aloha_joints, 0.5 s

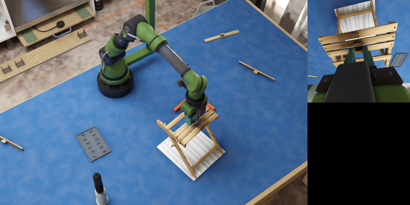R joints -10 26 -2 77 -26 92 -28, 464 73 220, 0 0 -100, 16 -99 0, 26. Camera 1139 -574 1605, -48 33 -81, 57 82 0
[-0.180, 0.458, -0.037, 1.344, -0.460, 1.604, -0.491, 0.28]

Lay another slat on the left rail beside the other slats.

[-0.176, 0.451, -0.041, 1.313, -0.479, 1.655, -0.513, 0.32]
